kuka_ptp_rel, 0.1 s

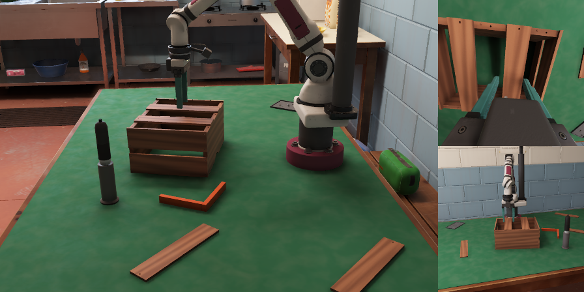R joints 16 27 99 -17 62 -21, 397 -111 919, 1 0 -100, -20 -98 0, 53. Camera 329 1348 1376, -3 -92 -39, -100 4 -2

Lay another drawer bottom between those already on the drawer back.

PTP_REL {A1 -2.87, A2 -1.26, A3 1.33, A4 0.07, A5 -0.22, A6 0.90}
